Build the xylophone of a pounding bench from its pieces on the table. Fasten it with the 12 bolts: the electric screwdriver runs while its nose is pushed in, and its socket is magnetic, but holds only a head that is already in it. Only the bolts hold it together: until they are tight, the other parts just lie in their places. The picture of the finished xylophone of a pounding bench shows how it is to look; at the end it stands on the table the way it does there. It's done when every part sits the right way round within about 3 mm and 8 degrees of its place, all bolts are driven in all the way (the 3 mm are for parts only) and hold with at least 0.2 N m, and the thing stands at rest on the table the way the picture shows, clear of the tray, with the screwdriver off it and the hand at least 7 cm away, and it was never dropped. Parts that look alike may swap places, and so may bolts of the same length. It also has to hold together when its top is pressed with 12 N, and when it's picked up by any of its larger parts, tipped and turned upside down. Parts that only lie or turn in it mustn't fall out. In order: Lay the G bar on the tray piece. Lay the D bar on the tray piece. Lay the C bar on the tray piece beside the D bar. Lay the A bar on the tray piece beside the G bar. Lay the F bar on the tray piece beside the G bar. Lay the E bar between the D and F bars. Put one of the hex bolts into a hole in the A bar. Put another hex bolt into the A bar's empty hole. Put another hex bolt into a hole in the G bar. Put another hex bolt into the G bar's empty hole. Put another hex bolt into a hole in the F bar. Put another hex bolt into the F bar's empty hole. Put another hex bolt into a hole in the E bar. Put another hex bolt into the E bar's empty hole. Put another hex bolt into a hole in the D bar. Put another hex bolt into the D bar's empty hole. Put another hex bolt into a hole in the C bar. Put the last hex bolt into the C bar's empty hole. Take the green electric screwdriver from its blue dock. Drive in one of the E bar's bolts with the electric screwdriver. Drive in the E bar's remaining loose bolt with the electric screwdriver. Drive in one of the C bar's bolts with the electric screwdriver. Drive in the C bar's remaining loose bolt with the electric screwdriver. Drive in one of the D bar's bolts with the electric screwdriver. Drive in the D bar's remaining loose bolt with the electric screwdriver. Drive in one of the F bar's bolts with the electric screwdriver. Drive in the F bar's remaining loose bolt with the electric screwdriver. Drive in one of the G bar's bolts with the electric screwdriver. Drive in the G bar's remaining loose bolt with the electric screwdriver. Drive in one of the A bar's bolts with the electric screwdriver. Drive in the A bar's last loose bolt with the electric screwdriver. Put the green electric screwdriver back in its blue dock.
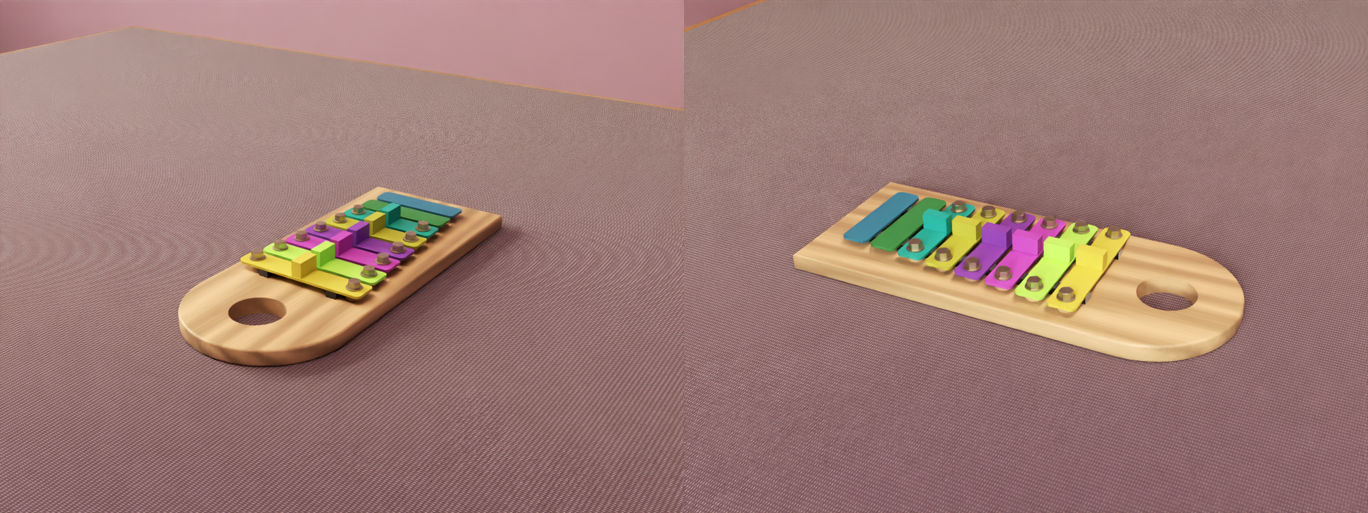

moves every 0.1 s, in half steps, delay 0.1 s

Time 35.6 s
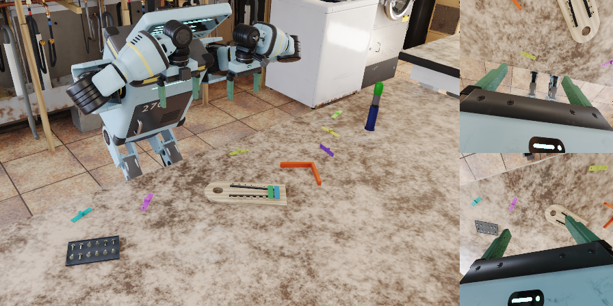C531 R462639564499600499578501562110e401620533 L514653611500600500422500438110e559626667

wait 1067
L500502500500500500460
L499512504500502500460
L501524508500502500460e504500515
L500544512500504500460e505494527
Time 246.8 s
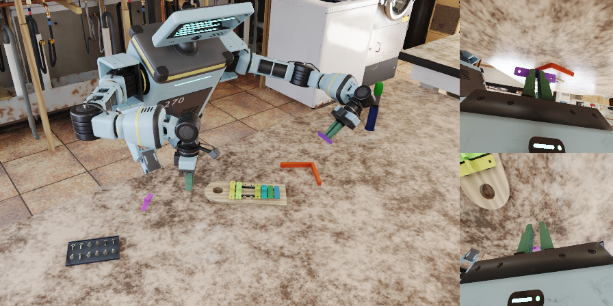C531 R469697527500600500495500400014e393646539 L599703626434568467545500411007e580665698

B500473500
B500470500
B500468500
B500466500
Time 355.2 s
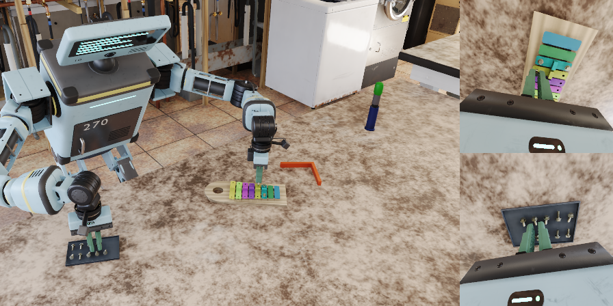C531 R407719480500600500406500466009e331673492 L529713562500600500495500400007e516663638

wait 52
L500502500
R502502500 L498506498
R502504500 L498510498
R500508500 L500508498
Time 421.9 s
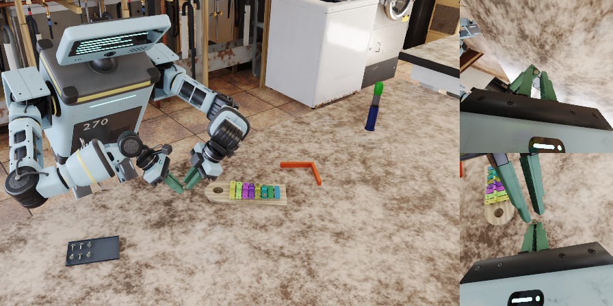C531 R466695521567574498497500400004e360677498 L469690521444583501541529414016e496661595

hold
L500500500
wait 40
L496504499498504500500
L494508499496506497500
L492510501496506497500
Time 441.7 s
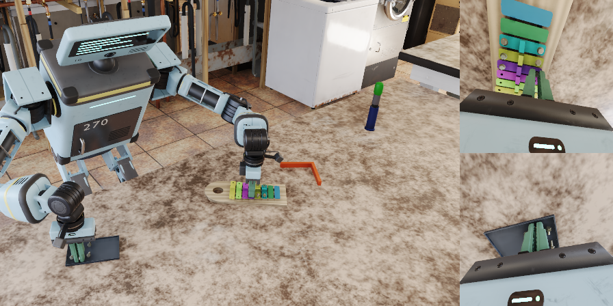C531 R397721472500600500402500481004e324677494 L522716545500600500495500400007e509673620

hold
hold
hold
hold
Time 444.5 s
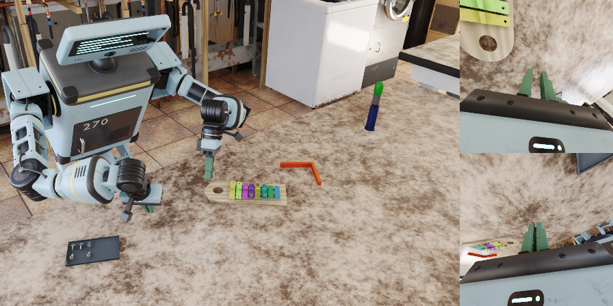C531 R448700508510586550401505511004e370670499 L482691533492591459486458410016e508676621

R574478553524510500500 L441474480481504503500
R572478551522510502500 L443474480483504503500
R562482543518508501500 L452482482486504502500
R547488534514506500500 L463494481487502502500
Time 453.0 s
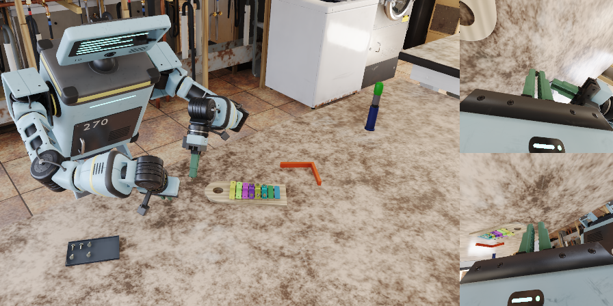C531 R451695509508583555401501513010e374666500 L476690533489587452488451414007e507679622

R412522456475486504500e421486462 L563526545523496498500
R412524456475486504500e421480466 L563524545523496496500
R410522456475484504500 L565526546523496496500
R411522460477484506500 L564526543523496496500
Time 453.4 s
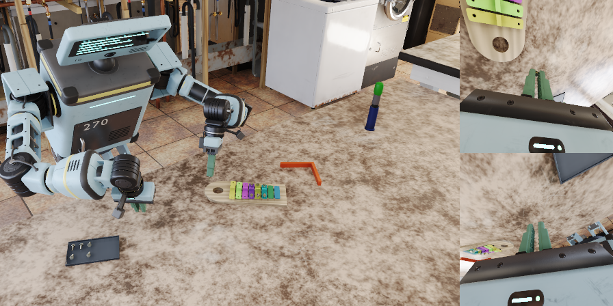C531 R432700500501592538400501502010e357663493 L490695543492594467489466406007e510677629

R411522462477486506500 L564526543523496496500
R411524462475486506500 L562524543521496496500
R410526460474484508500 L564526543521496496500
R412528458476484508500 L564526543523496496500e513476520
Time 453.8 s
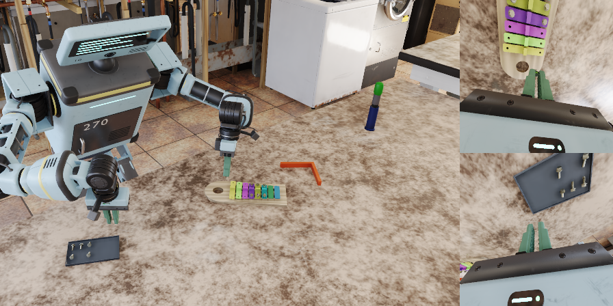C531 R412705491494598520401495491010e341663490 L504701553496598483492482402007e512675634

R414526457476484508500 L562528541523496496500e515466521
R420526460478486508500 L552526537519496495500
R427526465480488509500 L543528532515496496500
R442530474484490507500 L530530524511498496500
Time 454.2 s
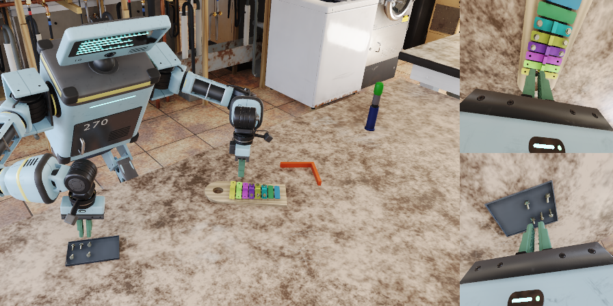C531 R395711483487599503402488482010e326663490 L515707561499600497494497400007e514671637

R459530481489492504500 L520530516507498497500
R478528488493496503500 L507524507
R493524495 L501520504
R500516500 L500514502
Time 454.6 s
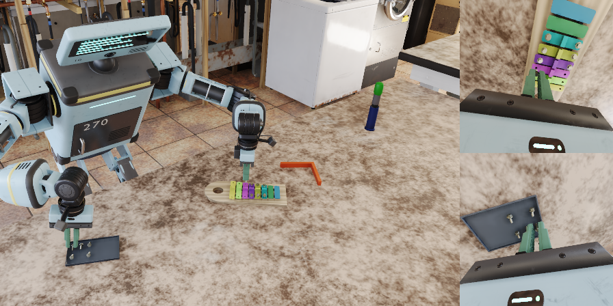C531 R389717480485599497403484479010e322664491 L518712563500600500495500400007e514673639

hold
R500502500
hold
hold
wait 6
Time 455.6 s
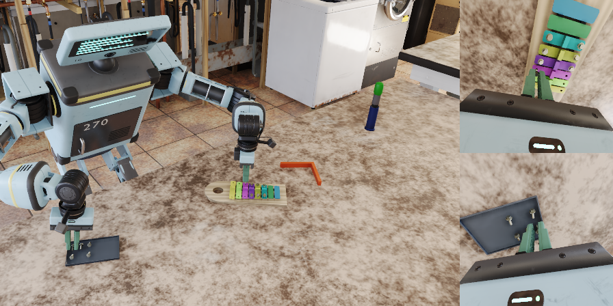C531 R389718480485599497403484479010e322665491 L518713563500600500495500400007e514673639

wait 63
R500500502 L502504498
R501500506 L502508498
L502508500
R500504502 L500504502
R498506500 L498502502
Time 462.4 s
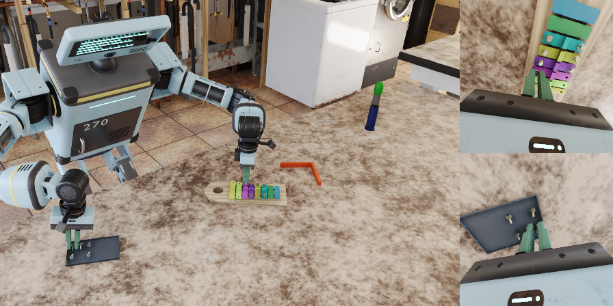C531 R390718481485599497403484479010e322665491 L518714563500600500495500400007e514673639

R498510500 L498500498
R498510500 L501502496
R498510500 L502504498
R500508500 L502506500
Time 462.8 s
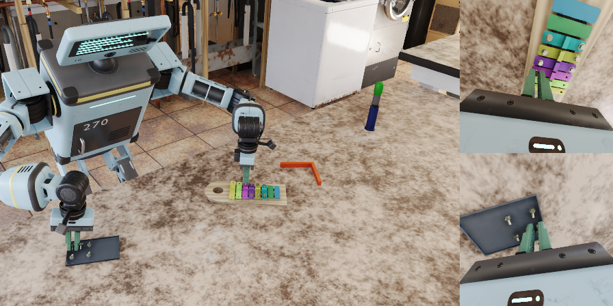C531 R389720481484599497403484479010e321666492 L518715563500600500495500400007e514674639

R500506500 L499510504
L497508504
R500502500500500500490 L496506499
R500500500 L498504498
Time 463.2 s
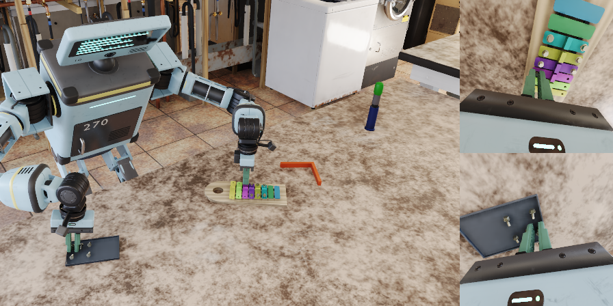C531 R389721481485599497403484479010e321666492 L518716563500600500495500400007e513674639

L502502498
hold
L502502500
hold
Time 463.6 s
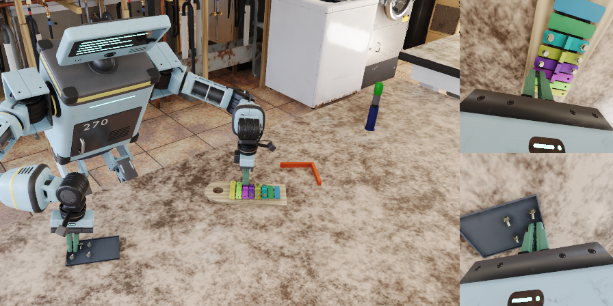C531 R389721481485599497403484479004e321666492 L518716563500600500495500400007e513674639

hold
hold
hold
Re502540511 Le478554488
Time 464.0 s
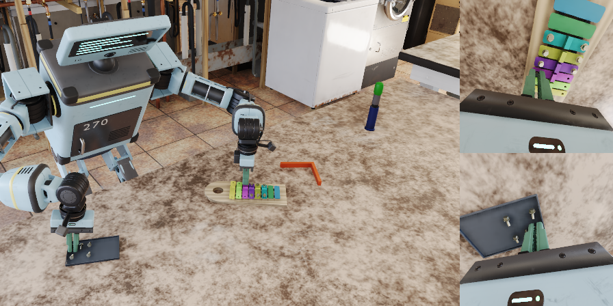C531 R389721481485599497403484479004e321666492 L518716563500600500495500400007e513674639

hold
R498504500
hold
hold
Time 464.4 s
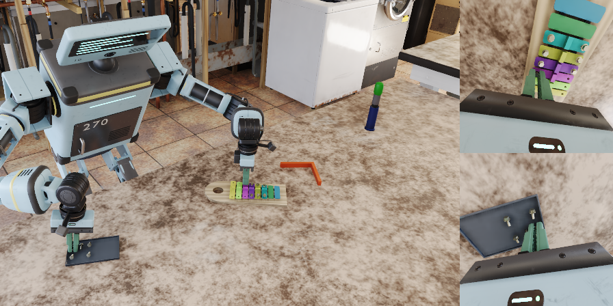C531 R389721481485599497403484479004e322671493 L518716563500600500495500400007e511681637

hold
hold
hold
hold
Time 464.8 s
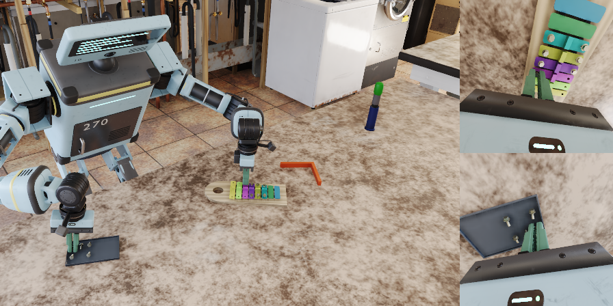C531 R389721481485599497403484479004e321671493 L518716563500600500495500400007e511681637

hold
hold
hold
hold
hold
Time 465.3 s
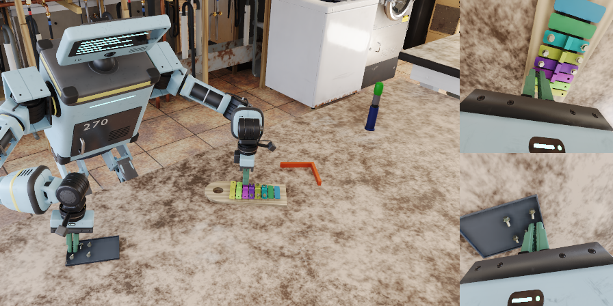C531 R389721481485599497403484479004e321671493 L518716563500600500495500400007e511681637

hold
hold
hold
hold
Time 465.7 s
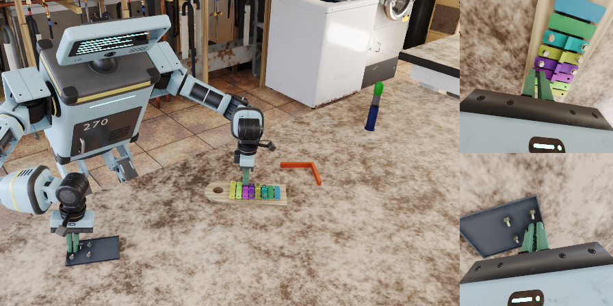C531 R389721481485599497403484479004e321671493 L518716563500600500495500400007e511681637

hold
hold
hold
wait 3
L500502500500500500515
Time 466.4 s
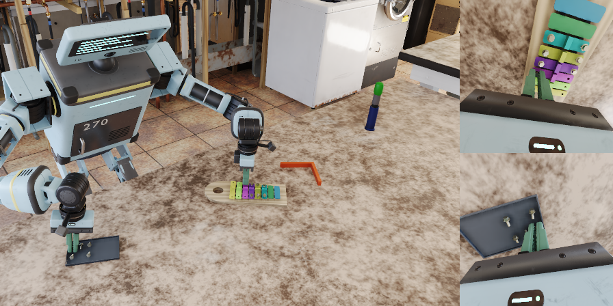C531 R389721481485599497403484479004e321671493 L518716563500600500495500400007e511681637

L500502500500500500509
hold
hold
R500498500 L500498500
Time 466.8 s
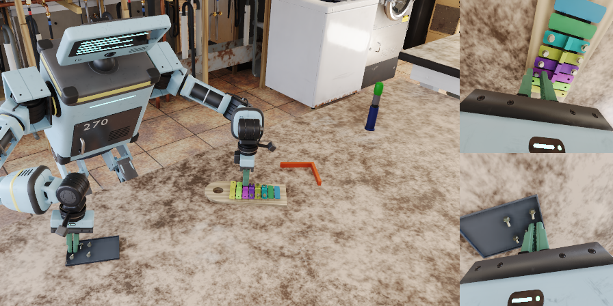C531 R389721481484599497403484479004e321671493 L518716563500600500495500400016e511681638

R500492500 L500492500
R500484502 L500484500e508484501
R506474503 L494476497498500500500e511472504
R515468507504502499500e512478492 L487468492496502501500e512468502
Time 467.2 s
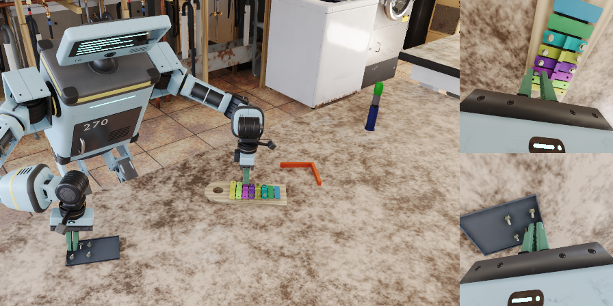C531 R389718481484599497403484479004e322670493 L517713563500600499495499400016e512678638

R534466516509506495500e526474490 L476464484491504503500e510468500
R550470527513508494500e541474489 L466466476487506502500e511470498
R570476539517510493500e557480490 L454468470486506502500e507476495
R582480545521514494500 L449472467483508503500
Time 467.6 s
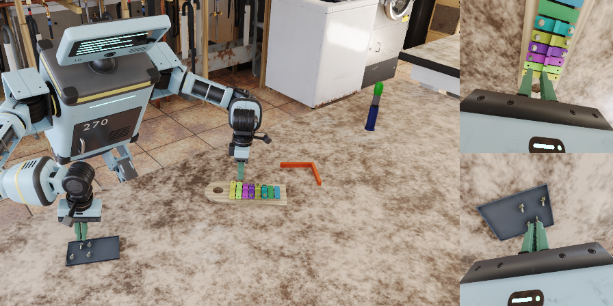C531 R400712486488599507402490484004e330665490 L510706558499600491491491401016e514672637

R589478548524516492500 L446472462481508505500
R589478546524516492500 L446472462481508503500
R589480546524514492500 L444472462481508503500
R588480546523514494500 L444472462481508503500
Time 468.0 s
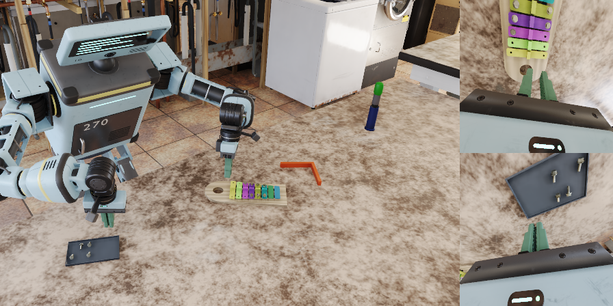C531 R419707497495597525400497494004e346666491 L498700550496597478486477404016e513673634

R588478546523514494500 L444472462481508503500
R588478546523514494500 L444472462482508501500e496498479
R587480548525514494500 L444470462482508501500
R587478548525514494500 L446468460480508501500
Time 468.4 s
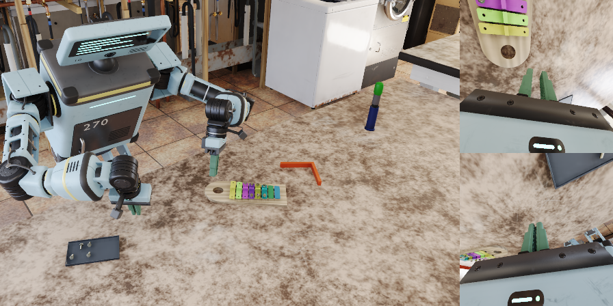C531 R438702507502591542400500504004e362667495 L486694542493593465480464409016e512673629

R588480546523514496500 L446470462480508501500
R586480545523514496500 L446472462482508501500
R580480540523514496500 L448476463482508501500
R573480535523512498500 L452480463482506501500
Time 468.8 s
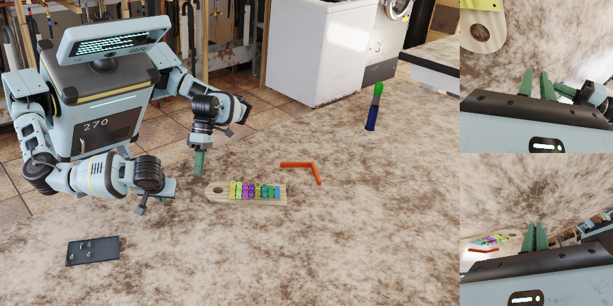C531 R456698516509581557401501515004e377667502 L475688533490588453475452416016e509674622

R562484531518510499500 L457488466486506502500e482518473
R547490524513508498500 L469498470490504500500
R524494512 L482510477494502499500
L489518482
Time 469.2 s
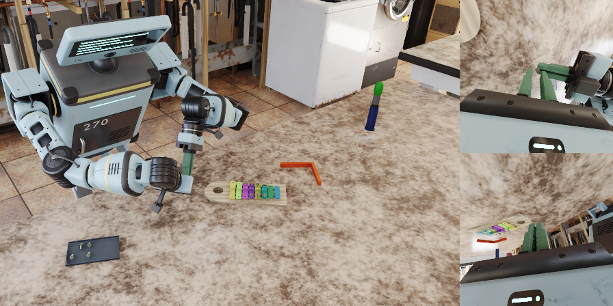C531 R466695522513575565402500520004e386665507 L468687527489583446473445421016e506677617

R500500500500500500500 L494520487
L498516489
R500500500
hold
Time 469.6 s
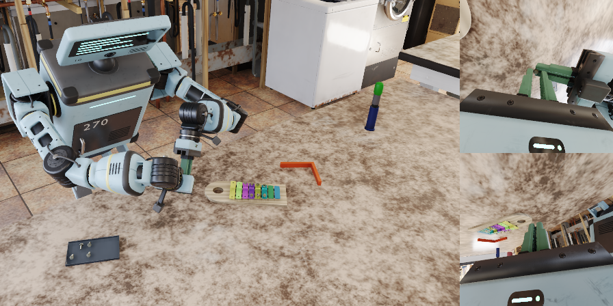C531 R466695522513575565402500520004e386665507 L467690525489583446473445421016e505678616

L500500500
hold
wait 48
L500500500498502500500
L500502500496506497500
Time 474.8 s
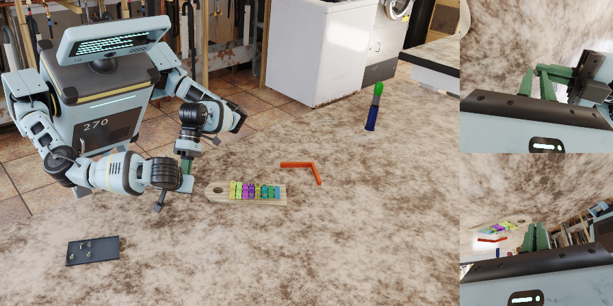C531 R466695522513575565402500520004e386665507 L467690525489583445472445422016e505679616

L500502500495508495500
L498506500491512494500
L496508497491512494500
L497510495495508495500
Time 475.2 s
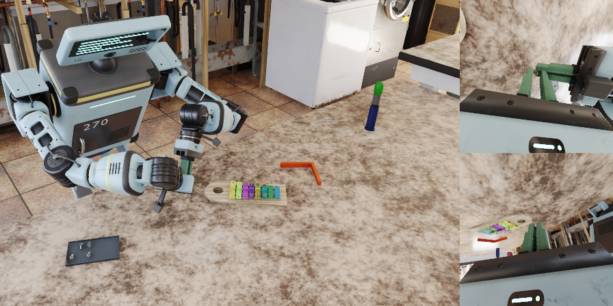C531 R466695522513575565402500520004e386665507 L467691524488580442464442427016e505680618

L497508493
hold
hold
L500500500500500500484
hold
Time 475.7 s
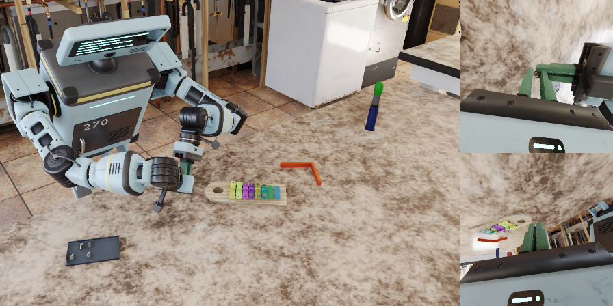C531 R466695522513575565402500520004e386665507 L466692524488580441462442428016e505681618

hold
hold
R500500500500500500514
R500500500500500500507
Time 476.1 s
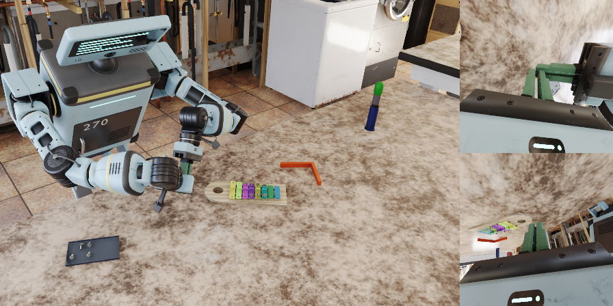C531 R466695522513575565402500520003e386665507 L466692524488580441462442428007e505681618

hold
hold
hold
R499496496 L501494504
R496492489 L503488509
